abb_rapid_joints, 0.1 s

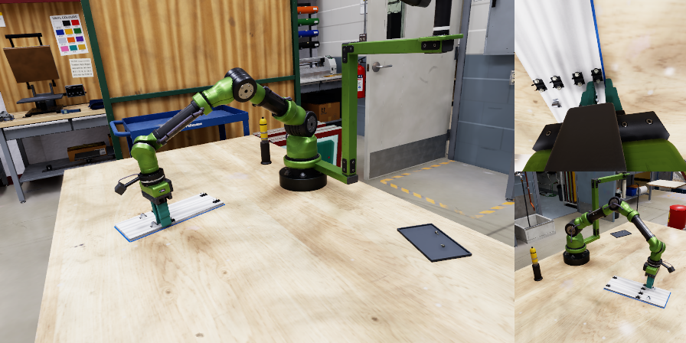R joints -24 54 -31 75 7 74 134, 509 53 23, -7 -1 -100, -26 97 1, 20. Camera 621 1013 473, -38 -86 -33, -90 43 -8
MoveAbsJ [-24.3,54.1,-31.2,74.5,7.1,74.0,133.9], vmax, fine, tool0;
g_MoveTo 20.4;

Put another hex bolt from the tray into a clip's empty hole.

MoveAbsJ [-24.3,54.2,-31.3,74.5,7.1,74.0,134.0], vmax, fine, tool0;
g_MoveTo 21.2;
